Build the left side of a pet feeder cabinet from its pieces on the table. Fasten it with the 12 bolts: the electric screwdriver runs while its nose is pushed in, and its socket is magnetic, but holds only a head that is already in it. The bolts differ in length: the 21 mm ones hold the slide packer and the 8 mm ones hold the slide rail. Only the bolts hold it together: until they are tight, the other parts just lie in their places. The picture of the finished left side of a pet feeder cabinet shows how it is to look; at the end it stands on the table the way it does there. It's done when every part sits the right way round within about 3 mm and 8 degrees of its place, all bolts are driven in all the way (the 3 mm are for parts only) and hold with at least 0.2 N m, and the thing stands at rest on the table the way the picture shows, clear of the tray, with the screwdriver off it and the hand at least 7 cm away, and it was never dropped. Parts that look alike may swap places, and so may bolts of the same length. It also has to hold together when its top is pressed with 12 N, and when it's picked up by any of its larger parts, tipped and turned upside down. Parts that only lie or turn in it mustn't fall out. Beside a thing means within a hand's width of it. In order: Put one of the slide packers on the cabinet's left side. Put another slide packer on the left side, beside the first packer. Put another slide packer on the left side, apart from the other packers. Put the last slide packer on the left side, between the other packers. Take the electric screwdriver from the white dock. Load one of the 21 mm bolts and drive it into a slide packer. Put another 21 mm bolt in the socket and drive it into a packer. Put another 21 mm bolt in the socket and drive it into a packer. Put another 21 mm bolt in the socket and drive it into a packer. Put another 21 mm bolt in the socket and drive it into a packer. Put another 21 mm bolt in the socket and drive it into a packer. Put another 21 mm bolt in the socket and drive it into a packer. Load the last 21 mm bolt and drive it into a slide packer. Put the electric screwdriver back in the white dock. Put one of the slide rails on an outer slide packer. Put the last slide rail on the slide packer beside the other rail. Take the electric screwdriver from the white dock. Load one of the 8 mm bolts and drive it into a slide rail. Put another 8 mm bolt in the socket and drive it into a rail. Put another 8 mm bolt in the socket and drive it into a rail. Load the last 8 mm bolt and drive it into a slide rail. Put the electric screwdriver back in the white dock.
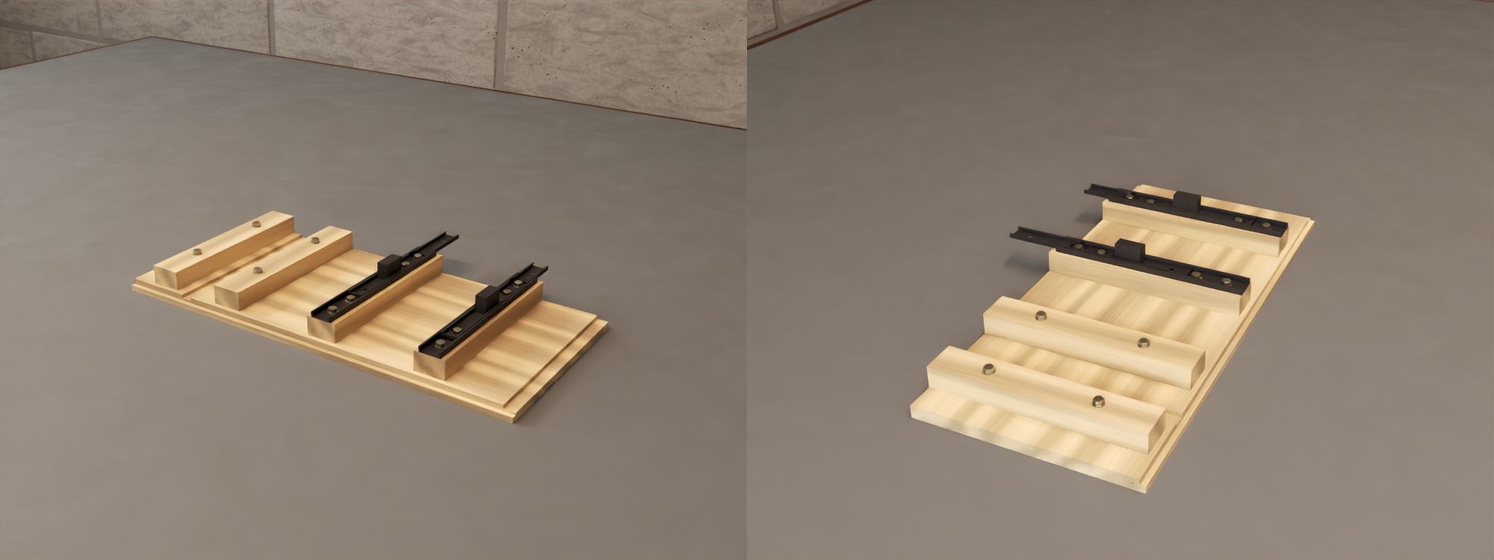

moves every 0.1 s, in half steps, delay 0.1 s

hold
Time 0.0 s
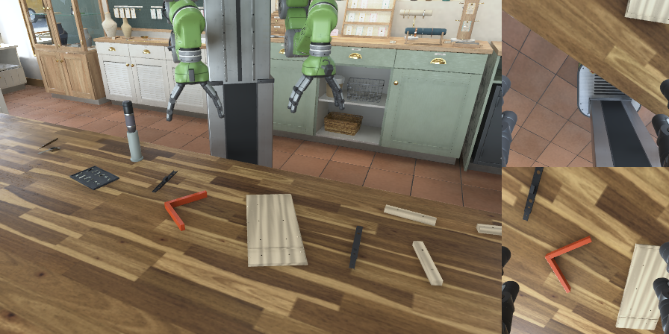C527 R461585500503600498599497514126t518426647i518574647m482574647r482426647e447550570 L553587513502600499401502488126t518574647i518426647m482426647r482574647e546549585

L499500502
hold
hold
R500498503
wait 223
L504500501500498497500
L510504503501496496500
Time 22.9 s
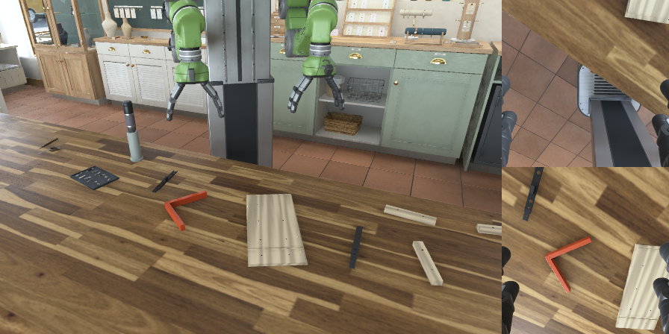C527 R462584500503600498599497514126t518426647i518574647m482574647r482426647e447549570 L553587513503600499401503488126t518574647i518426647m482426647r482574647e546550585

L518508504501492493500
L528514504500488490500
L535516504500484484500
L543518506501482480500e499512507
L552520508499478476500
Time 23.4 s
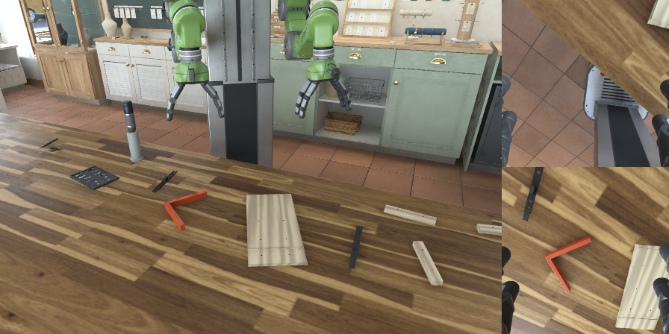C527 R462584500504600498599497514126t518426647i518574647m482574647r482426647e447549570 L561590514514599501404513476126t518574647i518426647m482426647r482574647e545552585

L558524510498474473500e498516509
L565522511496472469500
L571520513494470465500
L578518514491468463500e497522513
L583514515489468459500
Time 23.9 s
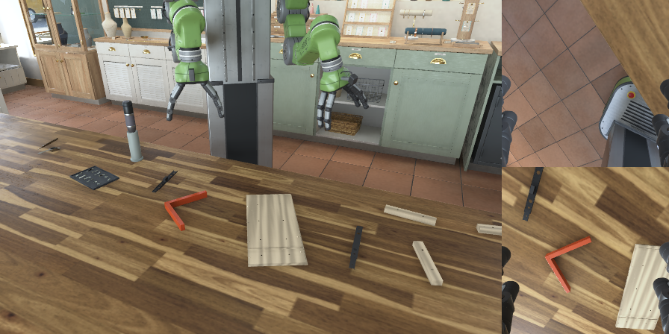C527 R462584500504600498599497514126t518426647i518574647m482574647r482426647e447550570 L580595517539592504420536452126t518574647i518426647m482426647r482574647e545558587

L584510516486468456500
L586502514482468452500
L588496514477468449500
L585490511474472446500
L581482510471476446500
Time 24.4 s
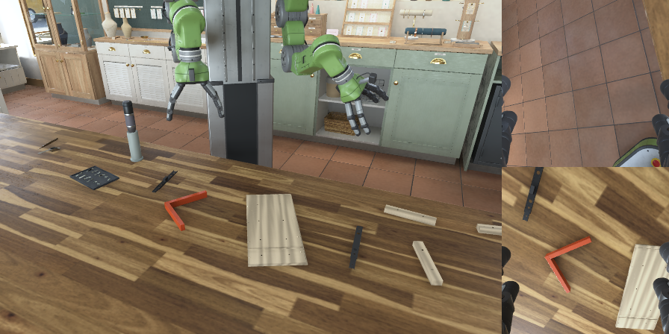C527 R462584500504600498599497514126t518426647i518574647m482574647r482426647e447550570 L601595521568573506452551429126t518574647i518426647m482426647r482574647e544564590

L575476505467480446500
L568470501462486445500
L561466494459494445500
L548462487458502447500
L536462480456508450500
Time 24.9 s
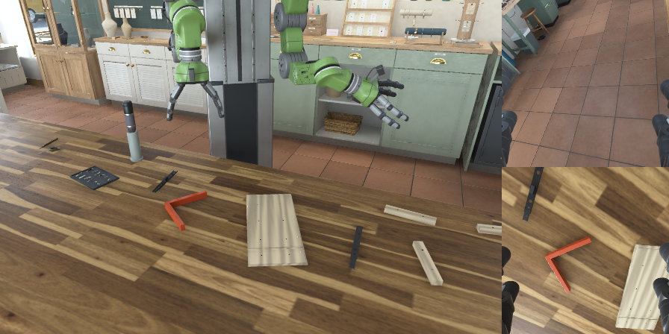C527 R462584500504600498599497514126t518426647i518574647m482574647r482426647e447550570 L621587521594535500485539409126t518574647i518426647m482426647r482574647e542570595

L528468474466518453500e488524521
L532472469509528453500
L535468462555534449500
L529468454582536448500
L517480450591536447500
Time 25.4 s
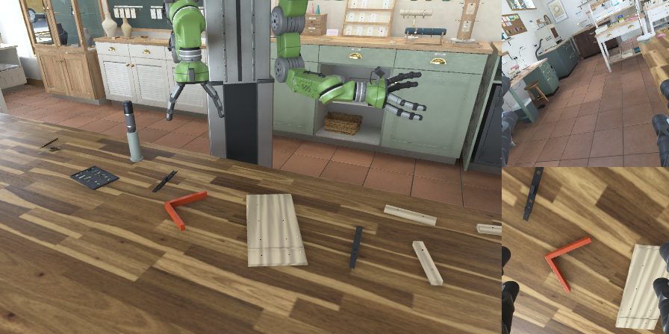C527 R462584500503600498599497514126t518426647i518574647m482574647r482426647e447550570 L630575510596495474482559421126t518574647i518426647m482426647r482574647e538575598

L507496447591536447500
L500516449592536448500
L493536451594536449500e479506494
L487556459595536450500
L482574465594538452500
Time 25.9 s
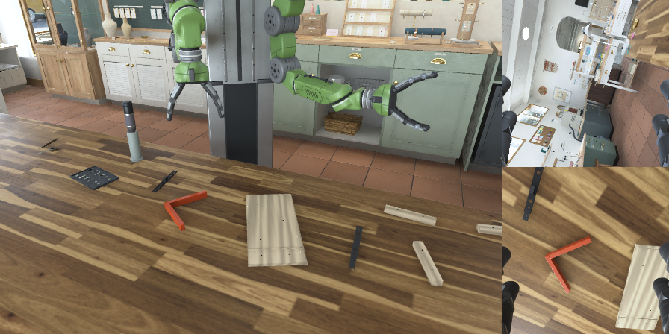C527 R462584500503600498599497514126t518426647i518574647m482574647r482426647e447550570 L630578496581489442503599484126t518574647i518426647m482426647r482574647e535575596

L476590476593540456500
L472604490592544458500e480502489
L467618507589546461500
L462622519586550466500
L457630535584550472500
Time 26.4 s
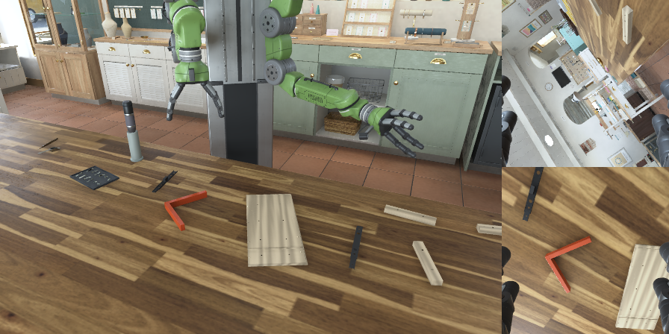C527 R462584500504600498599497514126t518426647i518574647m482574647r482426647e447550570 L620609491552525418550569553126t518574647i518426647m482426647r482574647e529576594

L459618542570550482500
L480578519547538509500
L507534495528518535500
R500500500 L527508491522504546500
L533502503525496545500
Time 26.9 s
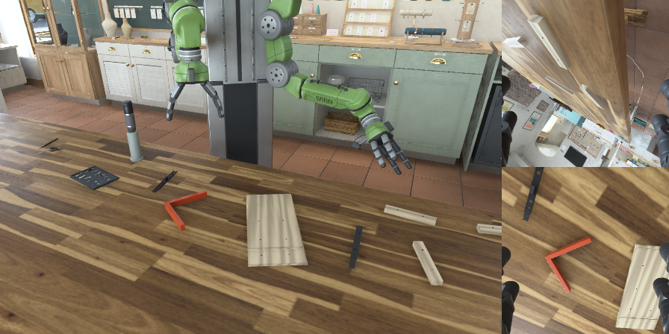C527 R461584500504600498599497514126t518426647i518574647m482574647r482426647e447550570 L615629494524560423560553560126t518574647i518426647m482426647r482574647e535576586

L535498520528492542500
L537494534533486539500e561478462
L538488543534482534500
L540482549535478530500
L539480557536476526500
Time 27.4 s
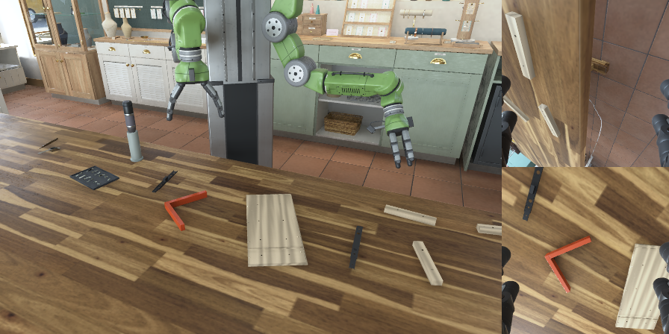C527 R462584500504600498599497514126t518426647i518574647m482574647r482426647e447549570 L623629502510581442537551578126t518574647i518426647m482426647r482574647e547573578

L540472562535474520500
L539470564535474517500
L536466564533472513500
L532464563531472512500
L530464559529474508500
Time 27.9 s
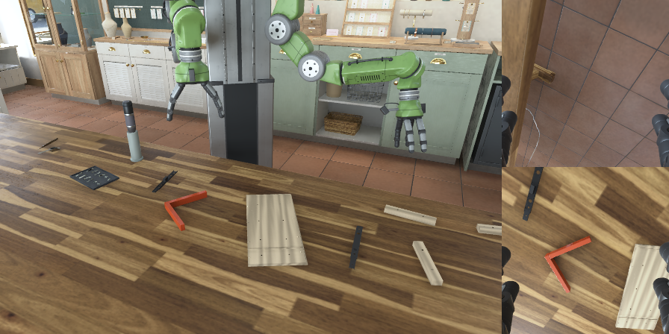C527 R462584500503600498599497514126t518426647i518574647m482574647r482426647e447550570 L633623520506595470509529595126t518574647i518426647m482426647r482574647e559567573

L527464557526478505500
L524474560522486505500
L523490564519496505500e525496497
L519500563517502508500
L515502555512502507500
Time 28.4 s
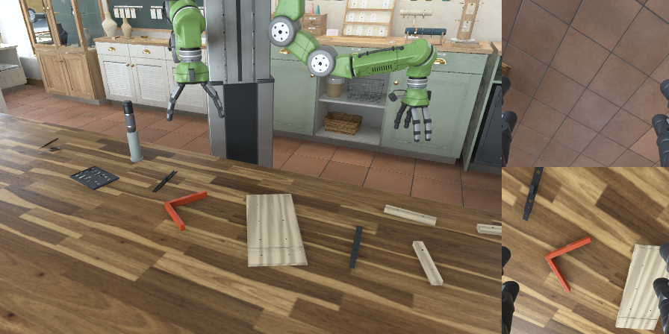C527 R462585500503600498599497514126t518426647i518574647m482574647r482426647e447550570 L640618537503600491496509599126t518574647i518426647m482426647r482574647e565562571

L512498543509502505500
L506500531508502503500e510504500
L502498517
L499498507
hold
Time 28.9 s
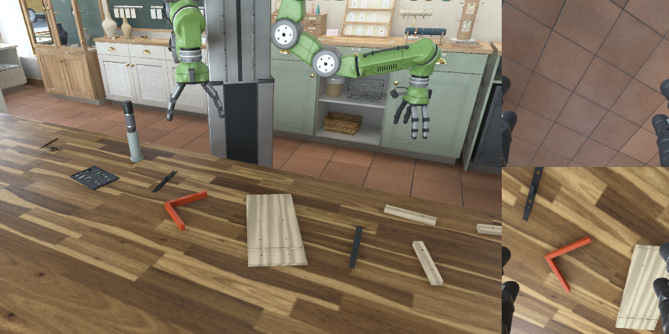C527 R462584500503600498599497514126t518426647i518574647m482574647r482426647e447550570 L642618546499600497497503600126t518574647i518426647m482426647r482574647e569563571

hold
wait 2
L499502502t500497500i500503500m500503500r500497500
L499512502t500495500i500505500m500505500r500495500
L497528500t500492500i500508500m500508500r500492500
L497546500t500489500i500511500m500511500r500489500
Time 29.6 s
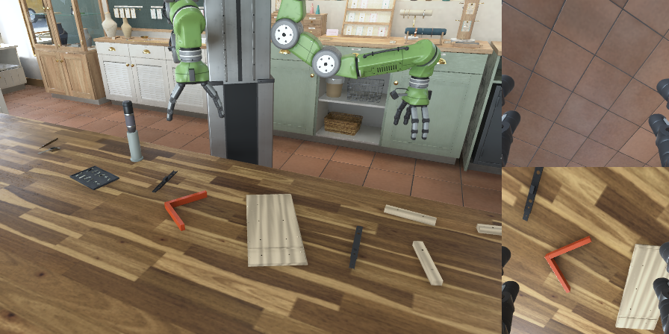C527 R462584500503600498599497514126t518426647i518574647m482574647r482426647e447550570 L642621546499600497497503600121t518568647i518432647m482432647r482568647e569564571

L497558500501502498500t500490500i500511500m500511500r500489500
L499552502t500493500i500511500m500511500r500489500
L499534502t500495500i500511500m500511500r500489500
L498516503t500495500i500511500m500511500r500489500
Lt500494500i500511500m500511500r500489500
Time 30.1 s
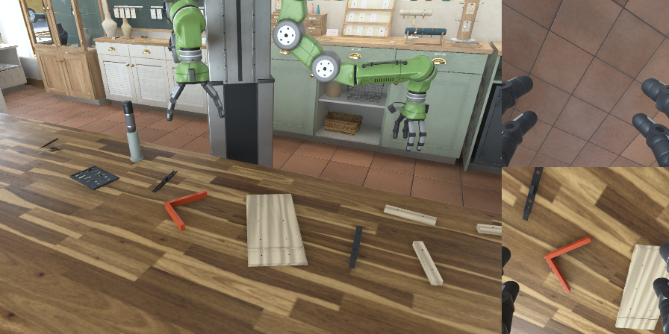C527 R462584500503600498599497514126t518426647i518574647m482574647r482426647e447550570 L642632546499600498498502600093t518556647i518447647m482447647r482552647e569567571

Lt500493500i500511500m500511500r500489500
L497498500t500492500i500511500m500511500r500489500
Lt500491500i500512500m500512500r500488500
Lt500491500i500511500m500511500r500489500 B501501495
Lt500491500i500505500m500505500r500495500 B502504483
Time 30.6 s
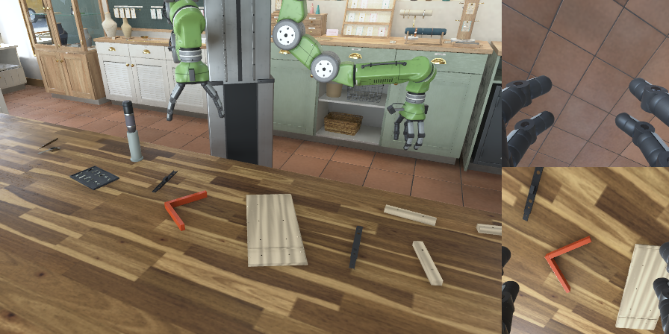C527 R462584500503600498599497514126t518426647i518574647m482574647r482426647e447550570 L642632546499600498498502600064t518544647i518464647m482464647r482536647e568567571

Lt500490500i500504500m500504500r500496500 B505508469
Lt500499499i500503499m500503499r500497499 B507512455
Lt500491498i500517496m500517496r500483496 B509515443
Lt500481495i500530490m500530490r500470490 B510518433
Lt500471491i500537483m500537483r500463483 B512519427
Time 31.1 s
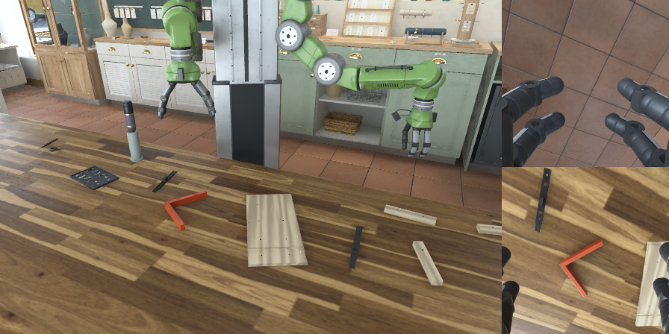C527 R453584504503600497600497497126t518426647i518574647m482574647r482426647e451550575 L639632518499600498515503599029t518528645i518483643m482483643r482517643e571567556

Lt500502502i500487504m500487504r500513504 B513520423
Li500474509m500476508r500524508 B513520421
B512520423
B512518427
B511517434
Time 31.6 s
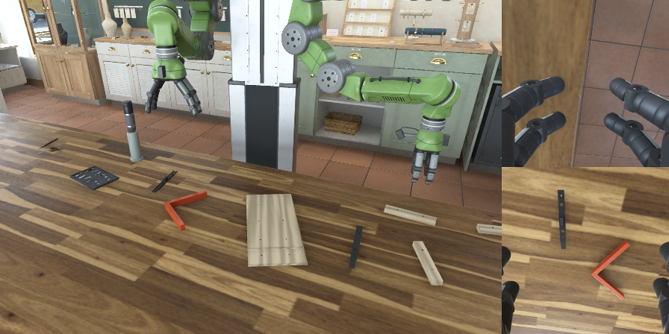C527 R442584513502600497595497470126t518426647i518574647m482574647r482426647e459550582 L624632476498600498541502591042t518529647i518471647m482472647r482528647e569567531

B509514445
L499498502500500500500 B506511457
B504507471
B502504485
hold
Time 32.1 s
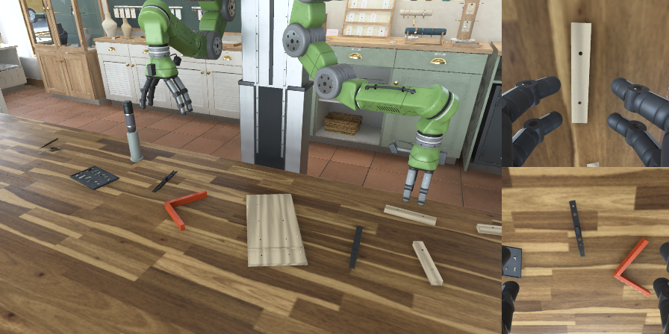C527 R437584518502600496590497457126t518426647i518574647m482574647r482426647e463550585 L612633456498600499553502585044t518530647i518470647m482471647r482529647e565567518

hold
hold
L499498502
hold
hold
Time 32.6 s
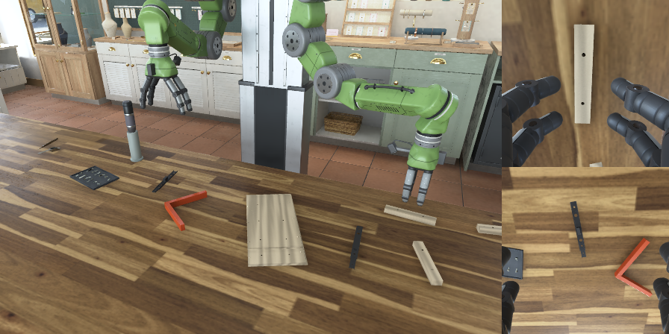C527 R437584518502600496590497457126t518426647i518574647m482574647r482426647e463550585 L612632457498600499553502585044t518530647i518470647m482471647r482529647e565567518

hold
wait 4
L499508502
L500518500
L500524500
L500520500
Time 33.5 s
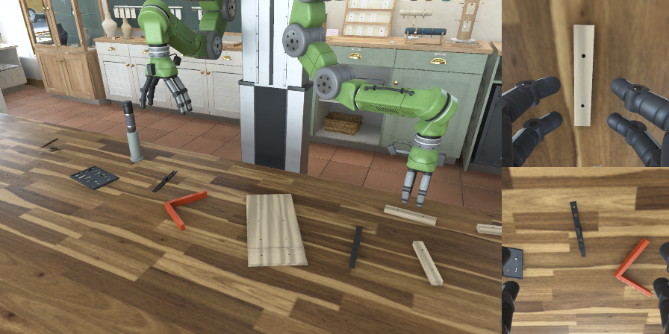C527 R437584518502600496590497457126t518426647i518574647m482574647r482426647e463550585 L612634457498600499553502585044t518530647i518470647m482471647r482529647e565568518

L499514502
hold
hold
L499498502
hold
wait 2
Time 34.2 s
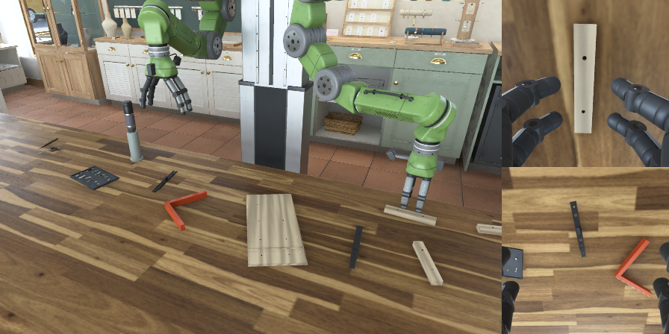C527 R437584518502600496590497457126t518426647i518574647m482574647r482426647e463550585 L612638456498600499553502585044t518530647i518470647m482471647r482529647e565568518

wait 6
L499502502
L499510502
L496520502
L495530503
L496532502
L499530502
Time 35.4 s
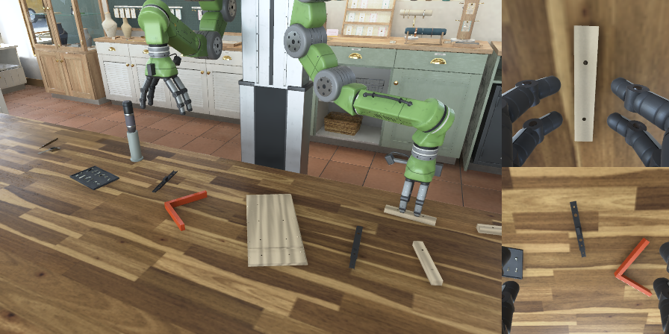C527 R437584518502600496590497457126t518426647i518574647m482574647r482426647e463550585 L612642457498600499553502585044t518530647i518470647m482471647r482529647e565569518

L499520502
L498514503
L499506502
hold
hold
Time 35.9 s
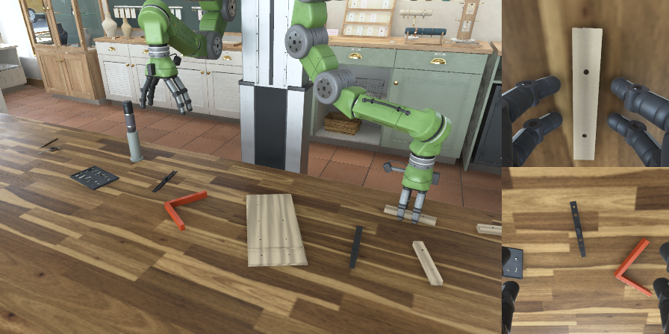C527 R437584518502600496590497457126t518426647i518574647m482574647r482426647e463550585 L611647456498600499553502585044t518530647i518470647m482471647r482529647e565571518

Lt500496500i500504500m500503500r500497500
Lt500491500i500509500m500509500r500491500
Lt500487500i500512500m500512500r500488500
Lt500492500i500511500m500511500r500488500
Lt500494498i500508498m500508498r500492498
Lt500488496i500517494m500516494r500484494
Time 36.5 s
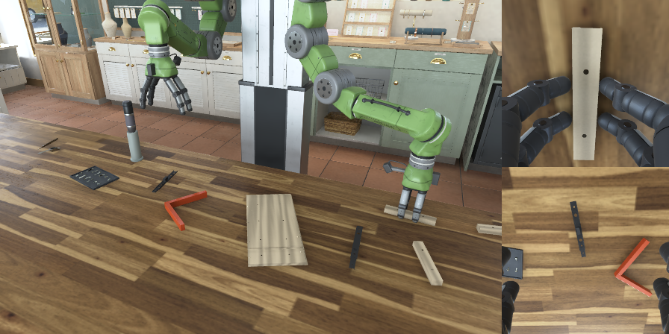C527 R437584518502600496590497457126t518426647i518574647m482574647r482426647e463550585 L612647457498600499553502585021t518518647i518482647m482482647r482518647e565571518

Lt500482492i500525488m500524489r500476489
Lt500482492i500525488m500525488r500475488
Li500525488m500524489r500476489
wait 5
L499496502
L499488502
L493476499
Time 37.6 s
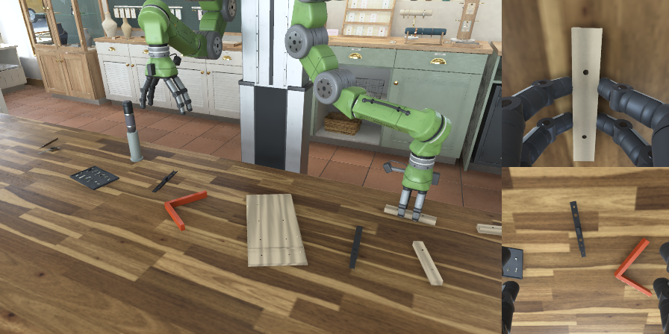C527 R437584518502600496590497457126t518426647i518574647m482574647r482426647e463550585 L612647457498600499553502585016t518516646i518484646m482484646r482516646e565571518

L481468495500498500500
L462468487500494500500
L439476474500488500500
L418486466500486500500
L406492461500484500500
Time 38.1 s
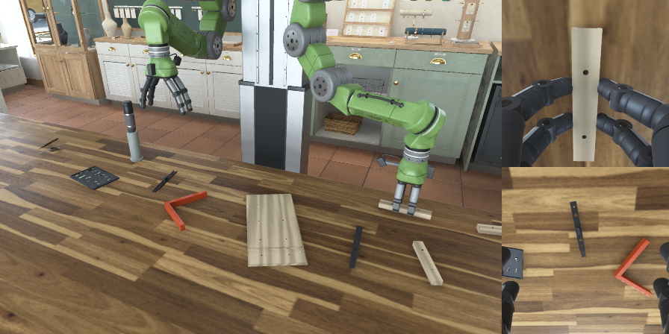C527 R437584518502600496590497457126t518426647i518574647m482574647r482426647e463550585 L602640452499600498548502588016t518516646i518484646m482484646r482516646e561569519

L403494462499484502500
L402494463499484502500
L402494463499484502500
L400496462499484502500
L400496459499484502500
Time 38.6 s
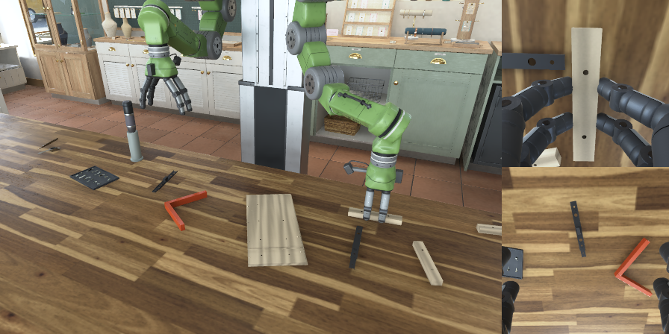C527 R436584518502600496590497457126t518426647i518574647m482574647r482426647e463550585 L577639442499600498535502594016t518516646i518484646m482484646r482516646e555568517

L400494459500484503500
L400494462500484503500
L402496463500484500500
L403496462500482500500
L401494460499482502500
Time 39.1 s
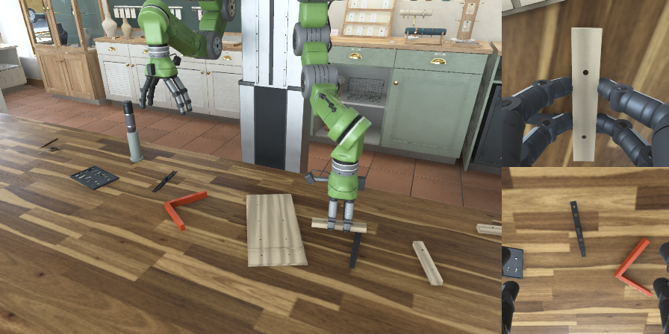C527 R436584518502600496590497457126t518426647i518574647m482574647r482426647e463550585 L551638432500600499521501598016t518516646i518484646m482484646r482516646e550564508

L401492460499484502500
L403492462499484502500
L405494463499484502500
L409498464499486502500r500477489
L421504468499488502500
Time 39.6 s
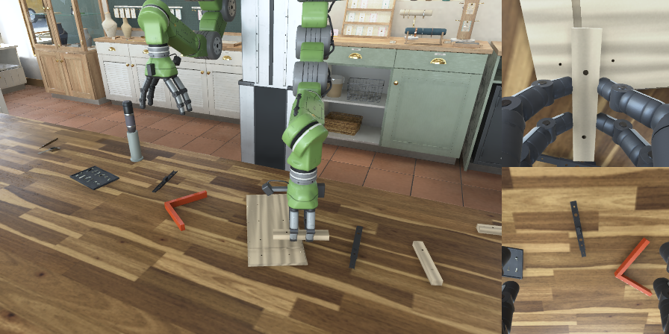C527 R436584518502600496590497457126t518426647i518574647m482574647r482426647e463550585 L526638421500600499506501600016t518516646i518484646m482484646r482516646e540559495

L442514477499490502500
L466520488499494502500
L487520497
L499514502
L502506501
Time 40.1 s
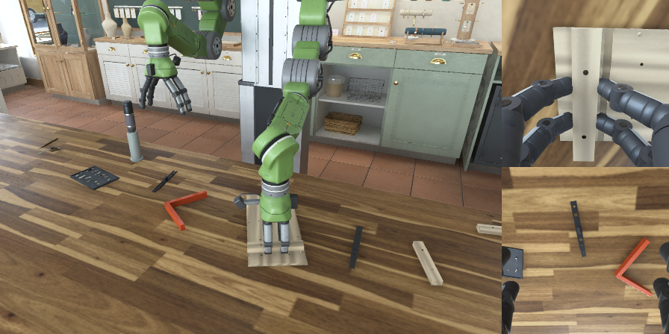C527 R436584518502600496590497457126t518426647i518574647m482574647r482426647e463550585 L516642417500600499500501600016t518516646i518484646m482484646r482516646e536557489

hold
hold
hold
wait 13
L500500503
L502504501
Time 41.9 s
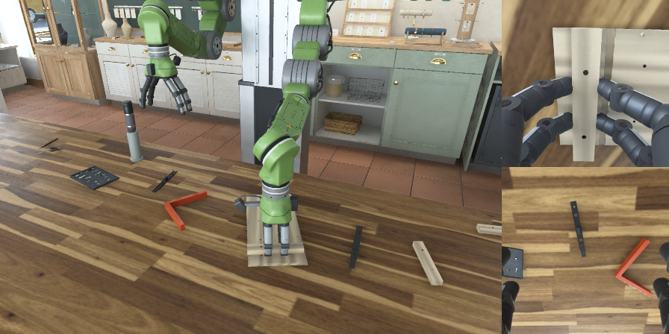C527 R436584518502600496590497457126t518426647i518574647m482574647r482426647e463550585 L516642417500600499500501600016t518516646i518484646m482484646r482516646e536558489

L502510501
L503512500
L503512502
L502506501m500524489
hold
